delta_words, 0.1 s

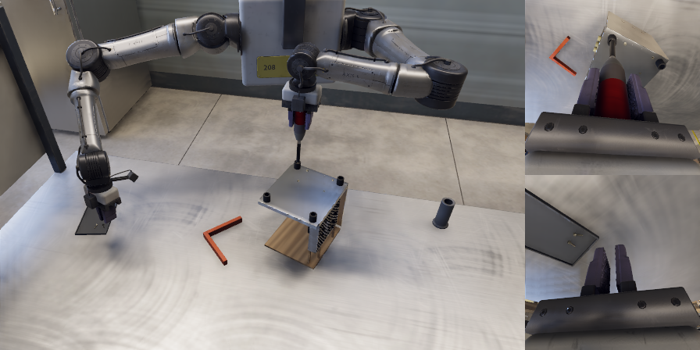R -464 877 870, 0 99 -13, 81 -8 -59, 12. L 100 613 965, 0 100 0, 95 0 -30, 34. Base. Camera 960, 0 64 77, 100 1 0

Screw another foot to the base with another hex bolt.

R left 40 down 11 away 12 tipnear 5 ccw 3 tipleft 7 L right 0 tipaway 0 close 34
